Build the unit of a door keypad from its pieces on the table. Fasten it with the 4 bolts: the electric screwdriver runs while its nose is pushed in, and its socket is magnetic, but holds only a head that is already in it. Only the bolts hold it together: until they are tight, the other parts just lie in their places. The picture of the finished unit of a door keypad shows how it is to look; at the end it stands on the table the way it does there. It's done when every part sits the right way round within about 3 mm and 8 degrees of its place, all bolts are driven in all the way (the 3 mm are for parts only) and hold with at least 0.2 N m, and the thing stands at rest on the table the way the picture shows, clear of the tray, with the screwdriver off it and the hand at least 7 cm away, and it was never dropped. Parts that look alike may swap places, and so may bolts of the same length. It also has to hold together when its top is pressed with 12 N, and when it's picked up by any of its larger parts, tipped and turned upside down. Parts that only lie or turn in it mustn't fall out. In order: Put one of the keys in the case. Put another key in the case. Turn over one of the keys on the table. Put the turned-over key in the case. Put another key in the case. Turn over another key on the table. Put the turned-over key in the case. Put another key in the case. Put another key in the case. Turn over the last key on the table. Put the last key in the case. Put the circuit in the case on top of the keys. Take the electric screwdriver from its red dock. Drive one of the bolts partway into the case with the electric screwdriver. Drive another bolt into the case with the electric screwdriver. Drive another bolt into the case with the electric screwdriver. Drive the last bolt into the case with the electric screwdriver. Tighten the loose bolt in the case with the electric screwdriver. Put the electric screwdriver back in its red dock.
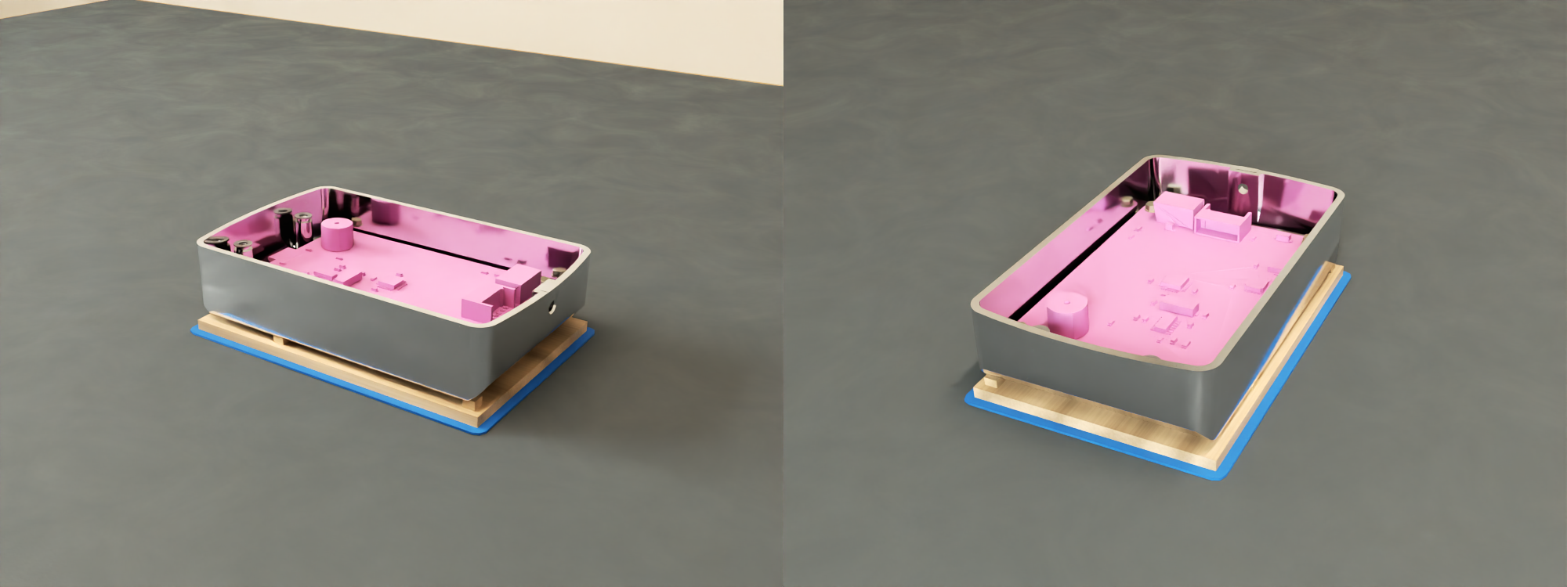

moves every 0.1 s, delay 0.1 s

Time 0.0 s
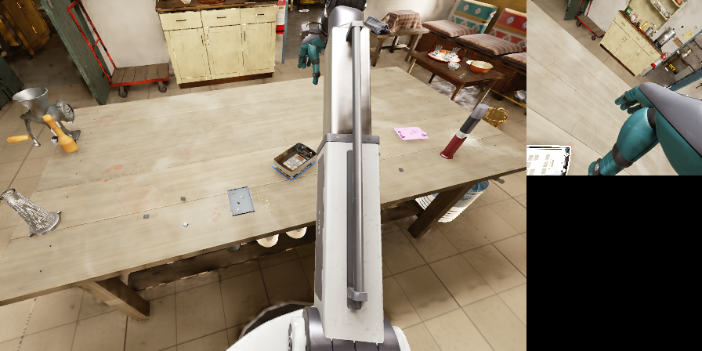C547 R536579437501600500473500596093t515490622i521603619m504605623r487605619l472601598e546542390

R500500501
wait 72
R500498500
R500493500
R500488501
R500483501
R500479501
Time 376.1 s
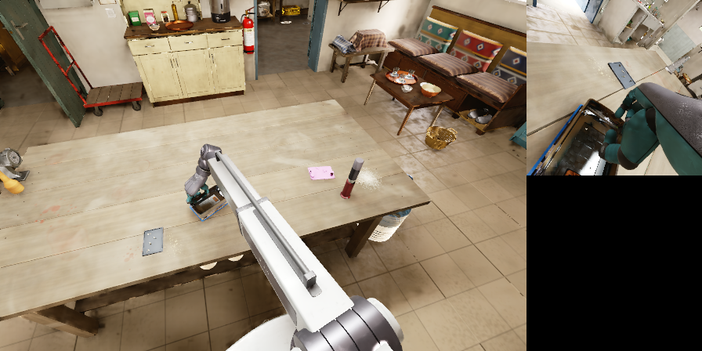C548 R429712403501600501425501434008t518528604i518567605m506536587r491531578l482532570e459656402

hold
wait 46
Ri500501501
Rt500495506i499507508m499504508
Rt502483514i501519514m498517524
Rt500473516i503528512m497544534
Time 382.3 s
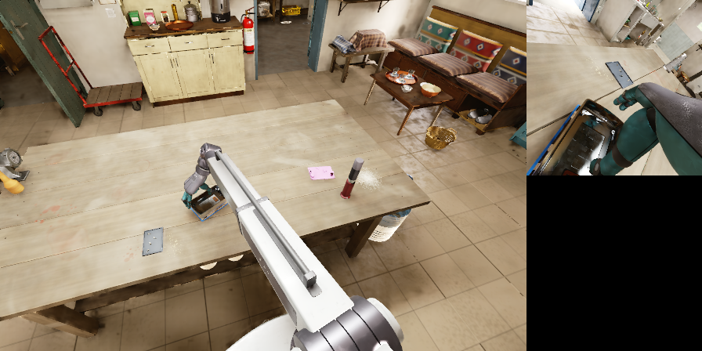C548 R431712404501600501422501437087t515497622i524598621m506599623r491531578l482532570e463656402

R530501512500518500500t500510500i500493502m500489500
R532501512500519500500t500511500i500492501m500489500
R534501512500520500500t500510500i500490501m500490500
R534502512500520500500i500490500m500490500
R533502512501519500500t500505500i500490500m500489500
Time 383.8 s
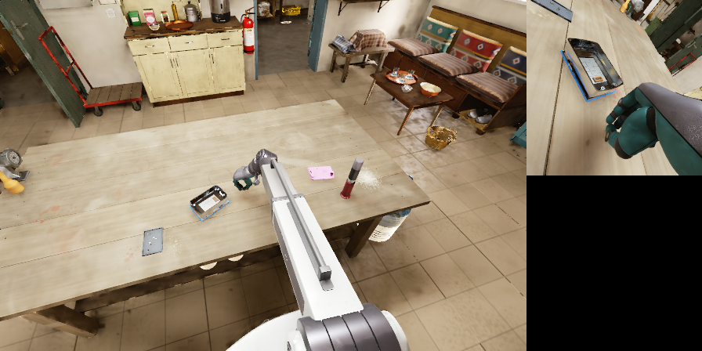C548 R480714423502600500407502537012t516536619i523563622m506564621r491531577l482532568e513657392

R532502512500519500500l500500502
R533502512500519499500
R532501513500520499500
R532501513501520499500
R532501512501519499500
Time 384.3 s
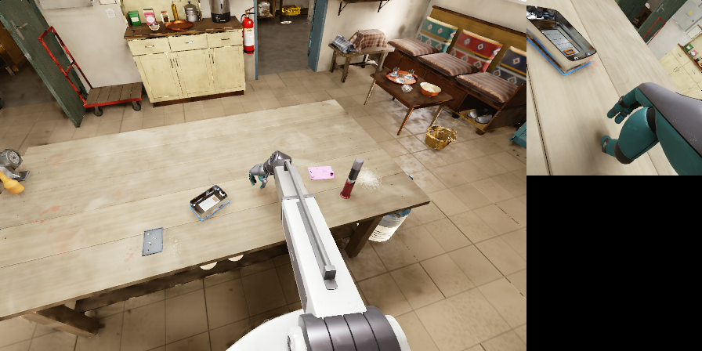C548 R497715429501600499426502567030t515525622i524570623m506570623r491531579l482532571e523657389

R533501512500519499500
R532501513500520499500
R532501513500520499500
R531501513500520500500
R532501512500519499500
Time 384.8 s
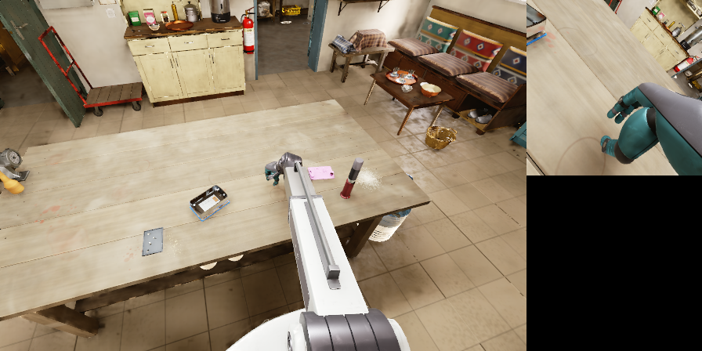C548 R512715435501600498451502587030t515525622i524570623m506570623r491531579l482532571e530658389

R532501512500519499500
R532501513500520499500
R532501513500520499500
R531502513500519499500
R531502513500519499500
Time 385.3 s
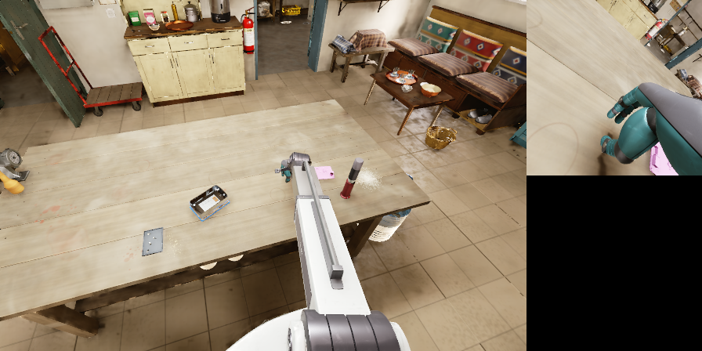C548 R531716442500600497488503599030t515525622i524570623m506570623r491531579l482532571e538658392

R532502513500520499500
R532501513500520499500
R532501513500520499500
R532502513500520499500
R532502513500520499500
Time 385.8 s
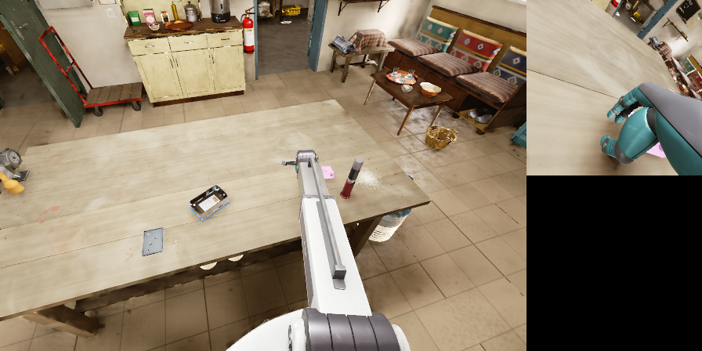C548 R546717448500600497520503598030t515525622i524570623m506570623r491531579l482532571e543659396

R532501513500519499500
R532501513499520499500
R531501512499519500500
R522500508500513499500
R509500503500506499500
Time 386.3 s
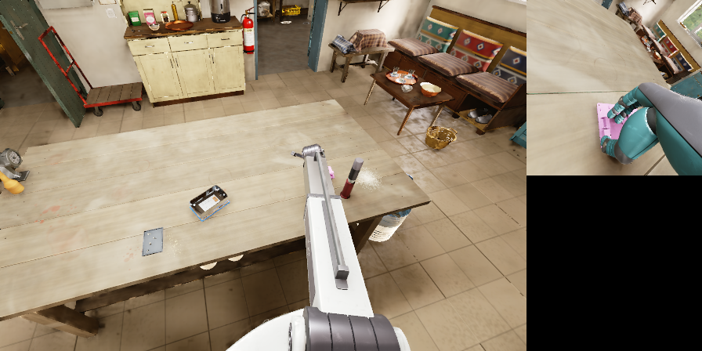C548 R563717454498600497553503584030t515525622i524570623m506570623r491531579l482532571e550660405

hold
hold
hold
R500500501
R507501504500504500500
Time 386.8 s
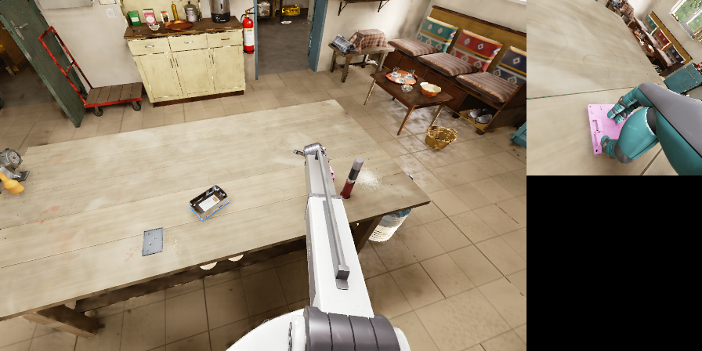C548 R565717455499600497558503581030t515525622i524570623m506570623r491531579l482532571e550660407

R518502507500511500500
R520505508500512500500
R515508506500509500500
R508508504
R503507502
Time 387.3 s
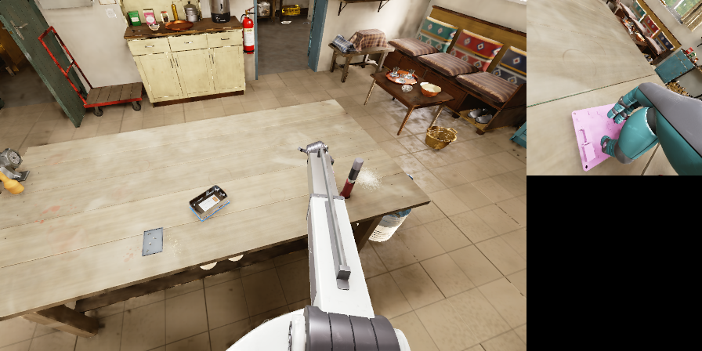C548 R572720458498600498569503572030t515525622i524570623m506570623r491531579l482532571e554663412

hold
hold
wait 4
R500501500
hold
R499502500
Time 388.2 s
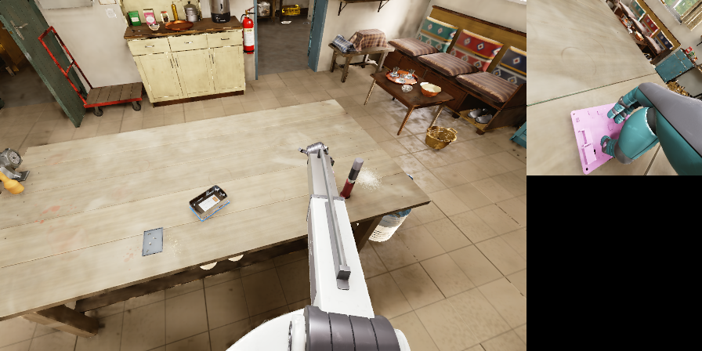C548 R573721458499600498569503572030t515525622i524570623m506570623r491531579l482532571e554664412

R499503501
R500505501
R501505501
R500505500
R500505500
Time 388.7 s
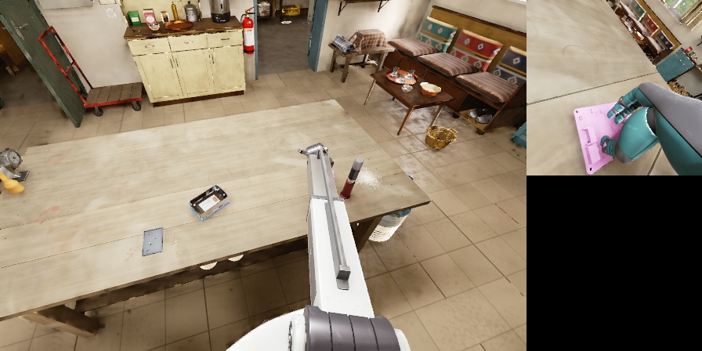C548 R573723458499600498569502572029t515525622i524570623m506569622r491531579l482532571e554665412

R500500500m501502501
hold
Rm500502502
hold
Rm500503501
hold
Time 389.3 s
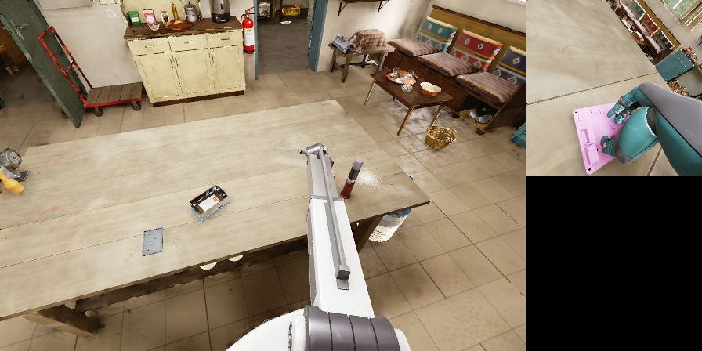C548 R572723458499600498569502572029t515525622i524570623m506569623r491531579l482532571e554665412

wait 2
R500502501m500503501
R500503501
hold
R500503500m500504501
R500503500499498500500
R500504500499496500500
R500503500500493500500m500504502
R500503499500490501500m500505502
R500504499500488501500
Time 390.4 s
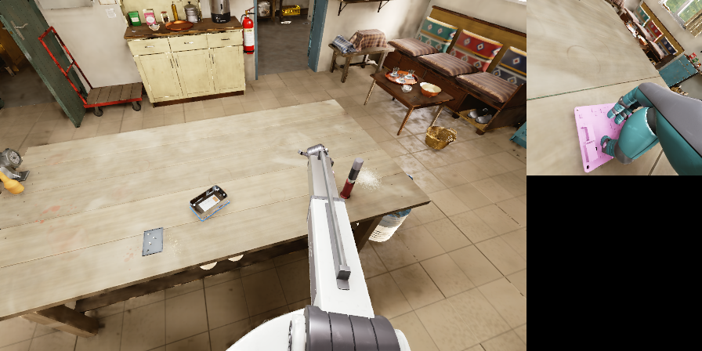C548 R573723458500600498562502578029t515525622i524570623m506569623r491531579l482532571e555665411

R500504499499487501500
R499504499499487501500m501506502
R499504500500486501500
R499504500500486501500
R499504500499486501500m501506502
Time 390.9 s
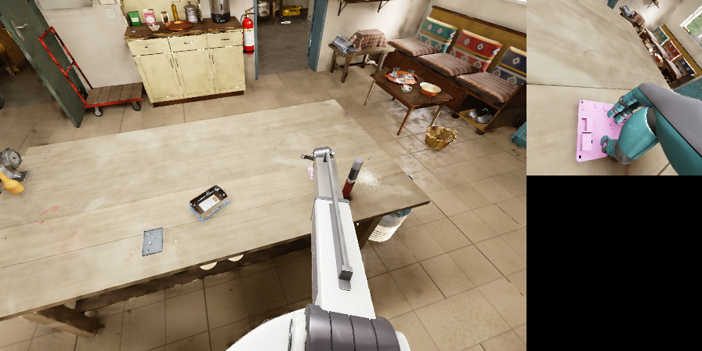C548 R573723457500600498542502591030t515525622i524572623m506569623r491531579l482532571e560665408

R499504500499487501500
R500504500500489500500i500497499
R499504500500492501500i500496499
R499504500499494501500
Ri500495499m501506502
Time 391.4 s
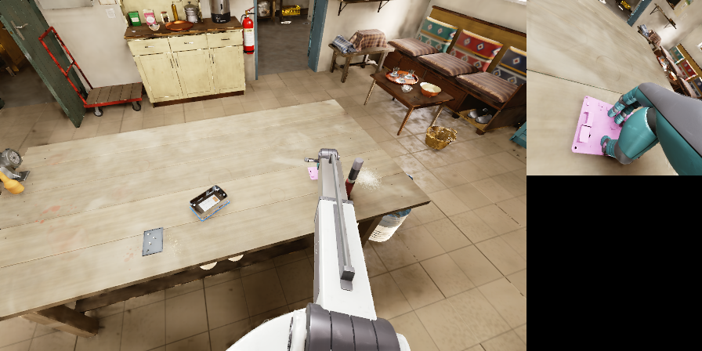C548 R573723457501600498526502597029t515525622i524570623m506570623r491531579l482532571e564665406

Ri500499500m501506502
Ri500501500
Ri500502501
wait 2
R499502501
R499499501
R499491501m501506502
R499484501
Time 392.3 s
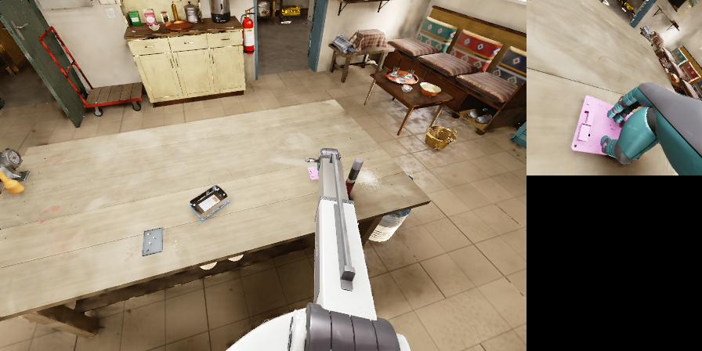C548 R573722457500600497525503597032t515525622i524570623m507574624r491531579l482532571e565664407

R500481501m500497499
R500484501m499495498
R500491501m499495498
hold
hold
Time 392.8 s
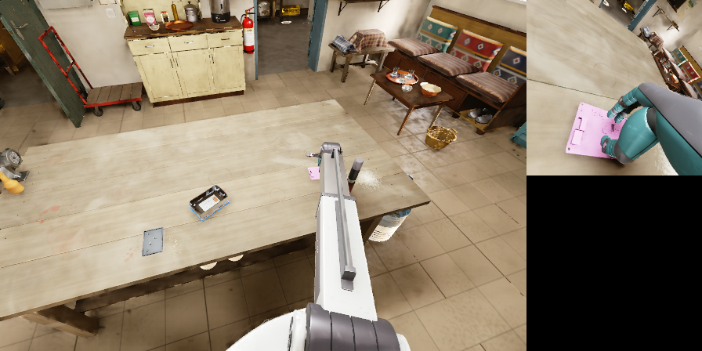C548 R573715457500600497525503597030t515525622i524570623m506571623r491531579l482532571e565658406

hold
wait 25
R500500501500503500500
R500501501500506500500
R500502501500510500500
R500503501500513500500
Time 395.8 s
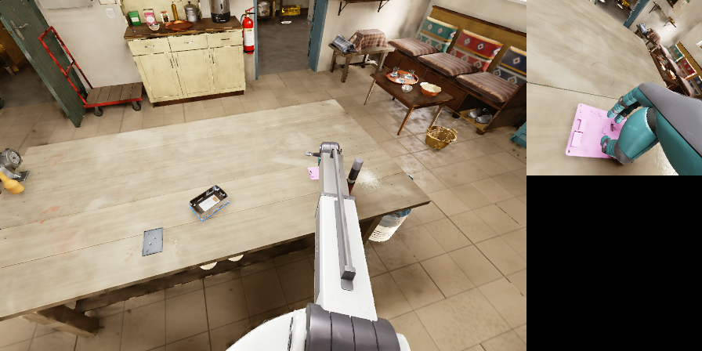C548 R573715457500600497530503595030t515525622i524570623m506570623r491531579l482532571e564658407

R500504502500516500500
R500504502500517500500
R499504502500518500500
R499505502500517500500
R500506502500515500500
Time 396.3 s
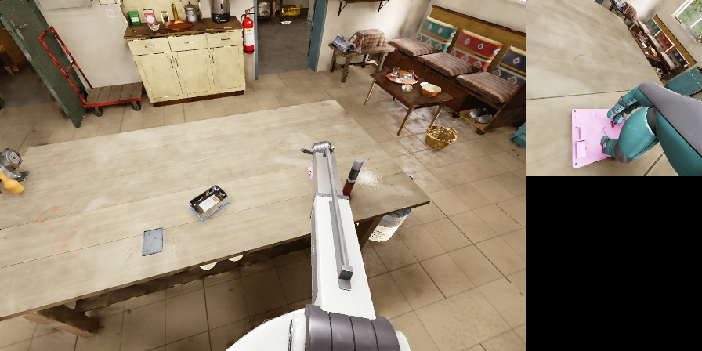C548 R573717458498600498557503582030t515525622i524570623m506570623r491531579l482532571e558660409

R500507502500512500500
R500508501500507500500
R500508501499504500500
R500507500
R499505501
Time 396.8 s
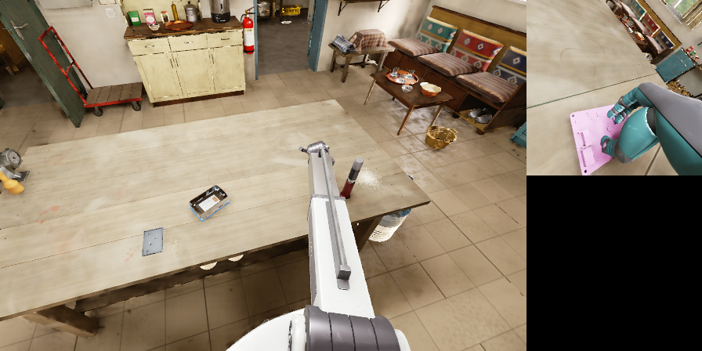C548 R573721458498600498570503572030t515525622i524570623m506570623r491531579l482532571e554663413

hold
hold
R500500500
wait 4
R500501500
R500503500
R500504500
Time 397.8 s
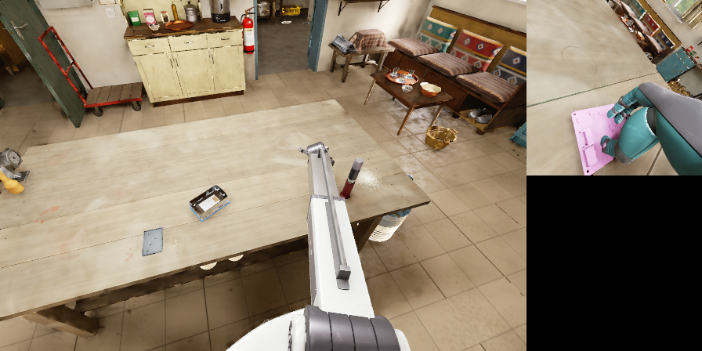C548 R573722458498600498569503572030t515525622i524570623m506570623r491531579l482532571e554664413

R500500500
hold
Rm500500501
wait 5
R499502500
hold
R500503500
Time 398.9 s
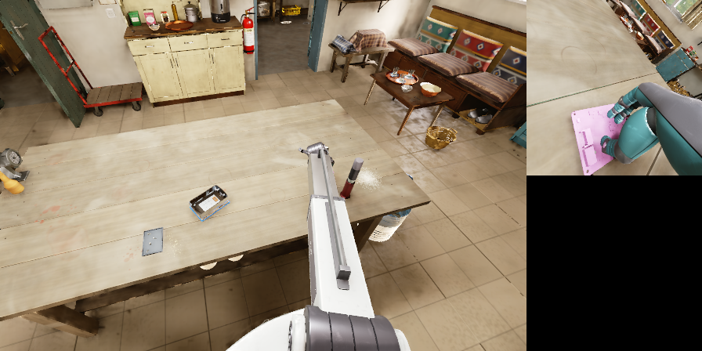C548 R573722458498600498569503572030t515525622i524570623m506570623r491531579l482532571e554664413

hold
R500503500500499500500m500500499
R500504500500497500500
R500503500500494500500
R500503499500491500500m500501501
R500503499500489500500
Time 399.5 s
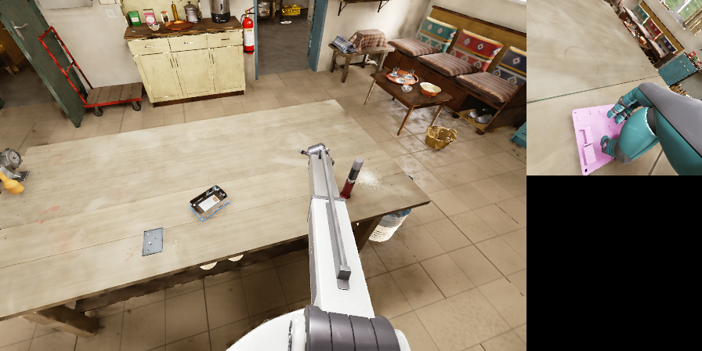C548 R573722458499600498563502577029t515525622i524570623m506569622r491531579l482532571e556665411

R499503499499488501500
R500503499499487501500
R501503500500486500500m500502502
R501502500500486500500
R500502500500486500500m501504502
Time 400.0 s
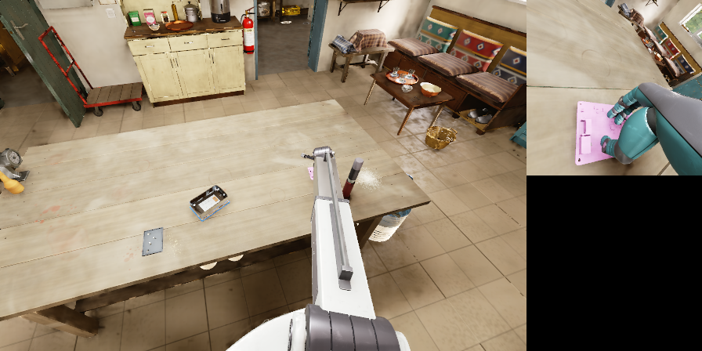C548 R573723458500600498546502589029t515525622i524570623m506568622r491531579l482532571e559665409

R500503499500487501500
R500504499500488501500
R500504500499490501500m501505502
R499504500499493500500
R499504500499496500500m501506501
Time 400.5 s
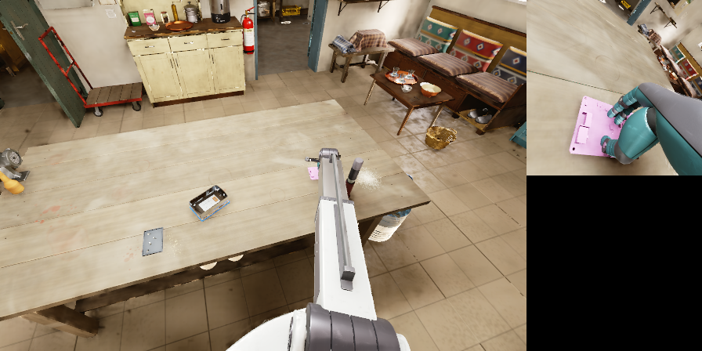C548 R573723458500600497526502596029t515525622i524571623m506567623r491531579l482532571e565665407

Rm501507501
Ri500498499
Rm500507502
Ri500497499
hold
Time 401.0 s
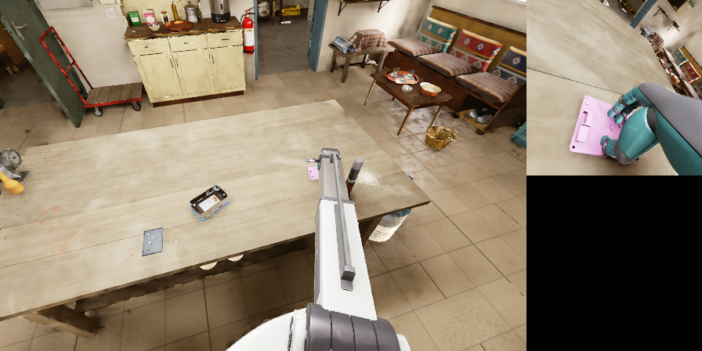C548 R573723457500600497525502597030t515525622i524572623m506569622r491531579l482532571e565665407

R500503500i500496500
R500501500m500507503
R500495500
R500487501
R500481501i500501500m500500499
R500481501m500495498
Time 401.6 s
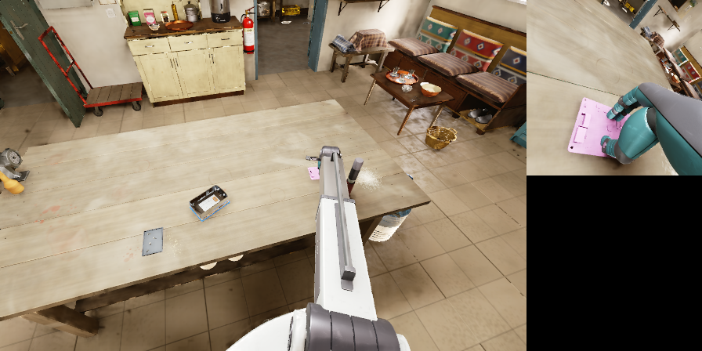C548 R573719457500600497524503597031t515525622i524568623m506576625r491531579l482532571e565663407

R500487501i500502500
R500494501
hold
Rm500499500
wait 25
R500500500500502500500
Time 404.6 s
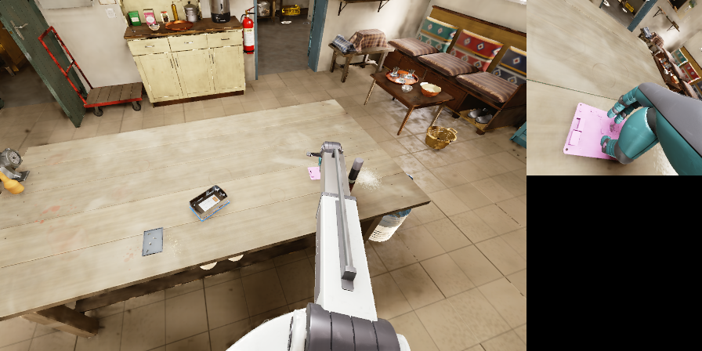C548 R573715457500600497524503597030t515525622i524570623m506570623r491531579l482532571e565658407

R500501501500505500500
R499502501500509500500
R499503501500512500500
R499504501500515500500
R499504502500517500500
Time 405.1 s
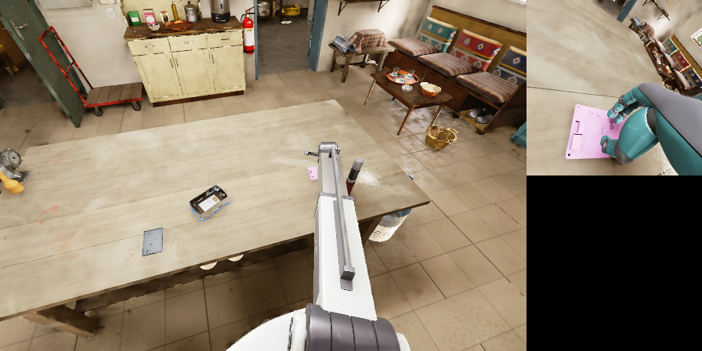C548 R573715457499600497538503592030t515525622i524570623m506570623r491531579l482532571e563658407

R499504501500518500500
R499504501500517500500
R499506501500515500500
R500507502500513500500
R500508501500509500500
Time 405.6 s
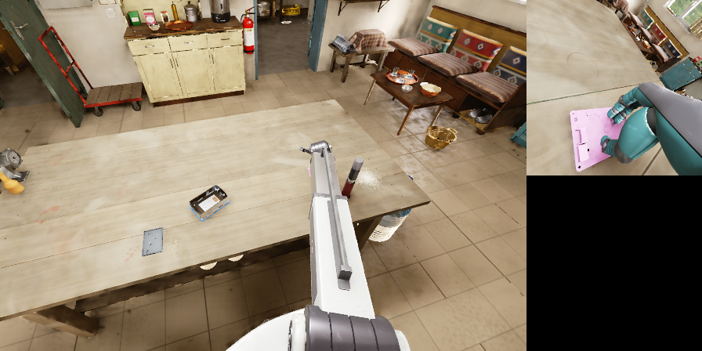C548 R573718458498600498564503577030t515525622i524570623m506570623r491531579l482532571e556661410

R500508501499505500500
R500508500
R500506500500501500500
hold
hold
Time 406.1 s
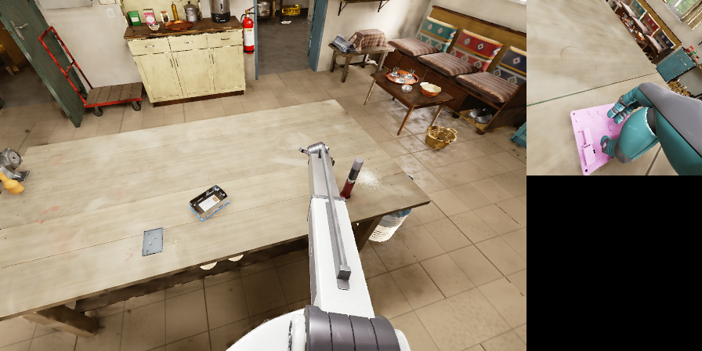C548 R573722458498600498569503572030t515525622i524570623m506570623r491531579l482532571e555664412

hold
R500500501
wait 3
R499501500
R499503500
R500504501
R500500500
hold
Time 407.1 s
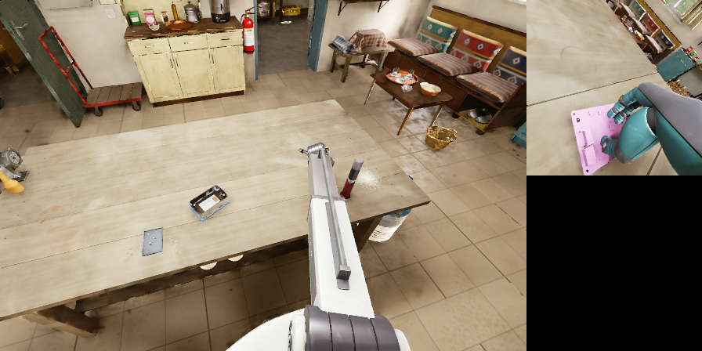C548 R573722458498600498569503572029t515525622i524570623m506569623r491531579l482532571e555664412

Rm500501500
R500500501
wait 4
R500501500
R500503500
R500504501
R500504500
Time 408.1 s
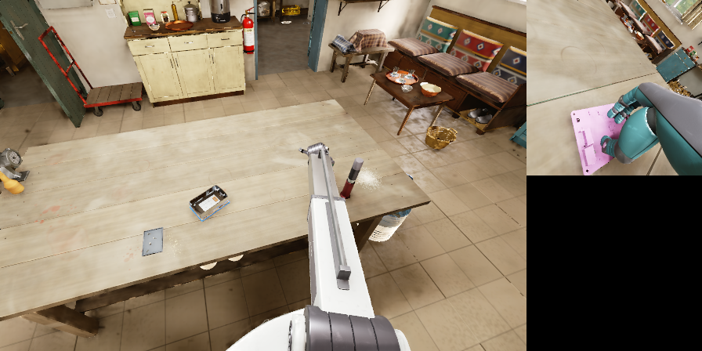C548 R573722458498600498569503572030t515525622i524570623m506570622r491531579l482532571e555665412

R500504500499499500500
R499504500499497500500m500501501
R500504500499493500500
R500504499500490500500
R500504499500488500500m500502502
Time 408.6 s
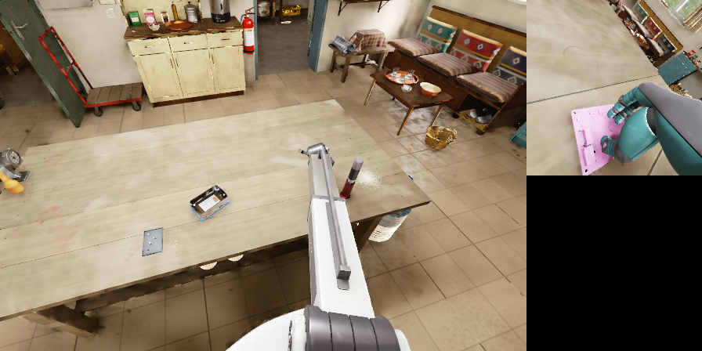C548 R573722458499600498566502575029t515525622i524570623m506569622r491531579l482532571e555665412

R499503499500487500500
R500504499499487500500m501503502
R500504500499487501500
R500503500500487501500m501503501
R500502500500486501500
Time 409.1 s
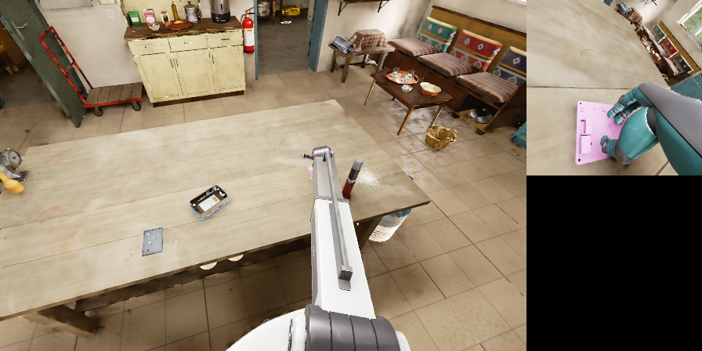C548 R573723458500600497547502588029t515525622i524570623m506568623r491531579l482532571e560665409

R500503499500487501500m501504501
R501503500500488501500m501504501
R500503500499491500500
R500504500499493500500m500505501
hold
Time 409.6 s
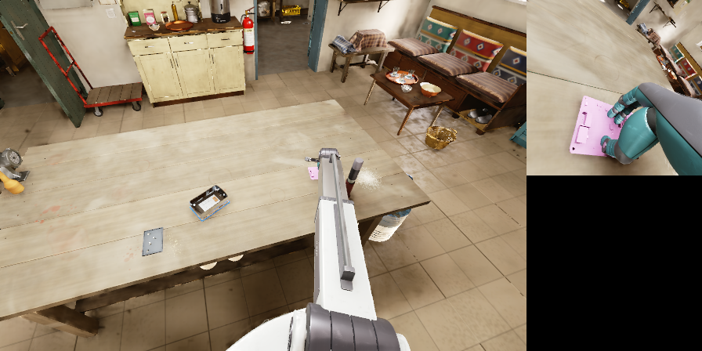C548 R574723457501600497527502596029t515525622i524570623m507569623r491531579l482532571e564665407

hold
Ri500499500m500505502
hold
Rm500505502
hold
R500502500
R500500500
R500493501
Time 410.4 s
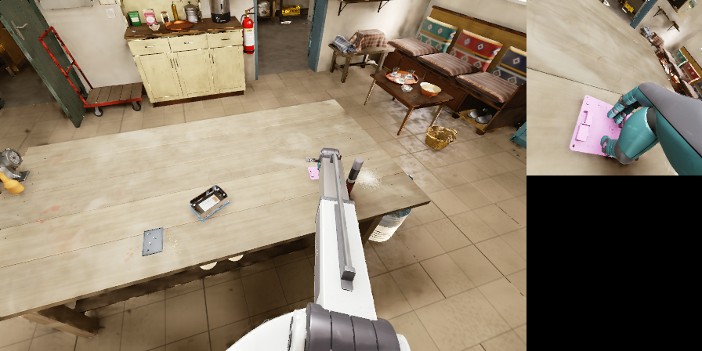C548 R574722457501600497524502597030t515525622i524570623m506570623r491531579l482532571e565665407

R500484501m500504501
R500480500m500499499
R500483500m500496498
R500490500m500496499
hold
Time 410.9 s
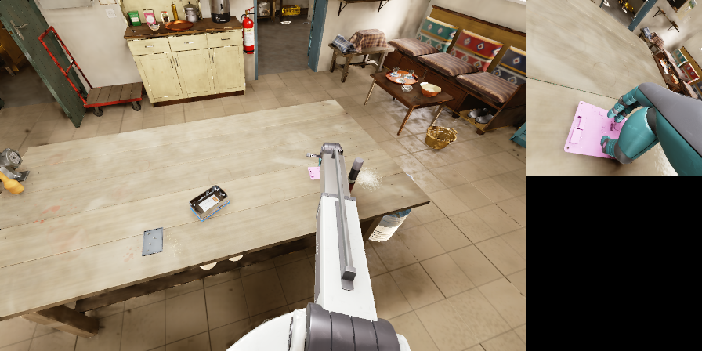C548 R574715457500600497524503597030t515525622i524570623m506571623r491531579l482532571e565658406

hold
R500500501
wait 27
R500497500
R500490500
R500479501
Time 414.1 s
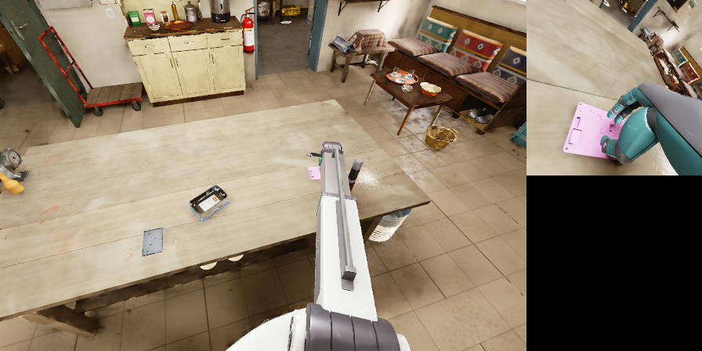C548 R574714457500600497524503597029t515525622i524570623m506570623r491531579l482532571e565656406

R499467501
R499459501
R499458501
R499464501
R499473501
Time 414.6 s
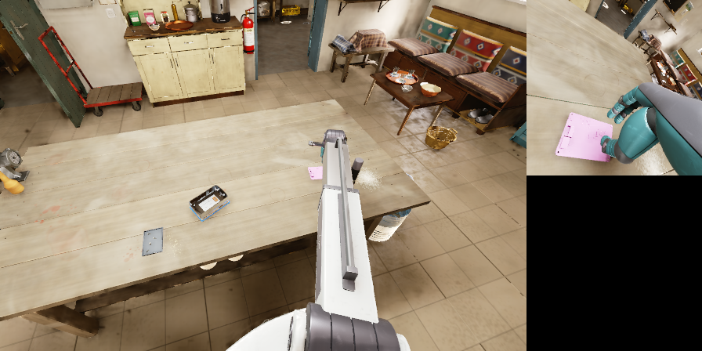C548 R573695457501600497524503597029t515525622i524570623m506570623r491531579l482532571e565640406

R499485501
R500494501
hold
hold
hold
